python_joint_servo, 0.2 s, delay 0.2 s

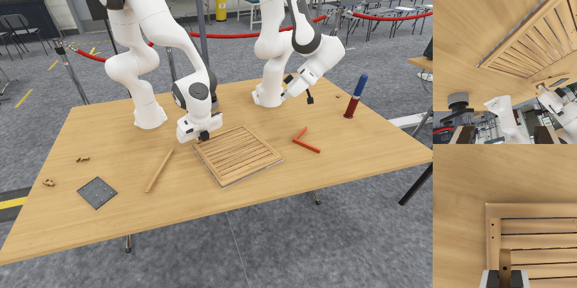R joints 29 11 3 143 12 42 8, 395 -126 855, -31 -2 -95, -25 97 6, 10. L joints -17 -22 16 162 53 65 -162, 370 264 975, -14 -66 -74, 84 -47 26, 55. Camera 1155 -205 1467, -74 14 -65, 23 97 -5
right.servo_j([0.508, 0.191, 0.058, 2.504, 0.216, 0.739, 0.132])
right.gripper.move(0.010)
left.servo_j([-0.295, -0.377, 0.274, 2.820, 0.917, 1.141, -2.820])
left.gripper.move(0.055)

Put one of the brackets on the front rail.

right.servo_j([0.522, 0.270, 0.045, 2.545, 0.146, 0.664, 0.177])
right.gripper.move(0.000)
left.servo_j([-0.408, -0.613, 0.137, 2.916, 0.618, 1.333, -2.872])
